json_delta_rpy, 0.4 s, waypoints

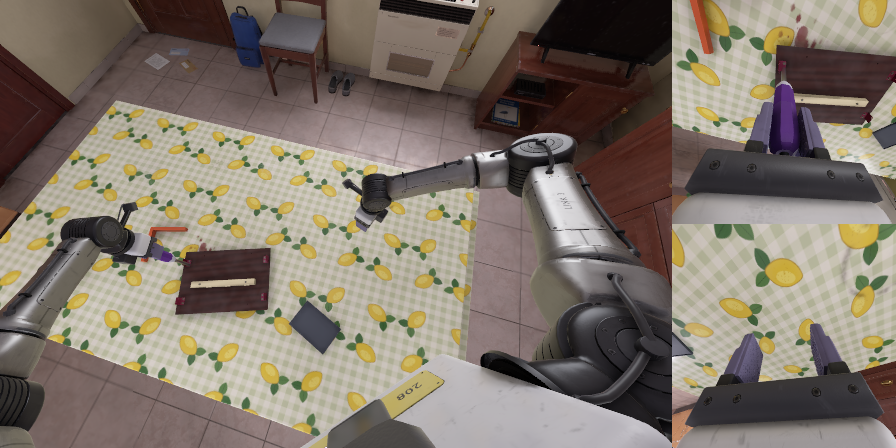R 422 -259 159, 0 0 -100, 43 -90 0, 60. L 618 356 201, 1 -2 -100, -52 -86 1, 29. Base. Camera 209 -27 874, 32 -17 -93, -48 -88 0

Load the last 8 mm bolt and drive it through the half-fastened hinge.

{"right": {"position": {"x": -0.5, "y": -0.4, "z": 0.2}}, "left": {"position": {"x": -1.3, "y": -0.2, "z": -3.5}, "rotation": {"roll": 0.1, "pitch": 0.0, "yaw": -0.1}, "grip": 0.00}, "base": {"forward": -0.1, "left": -0.1, "turn_left": 0.0}}
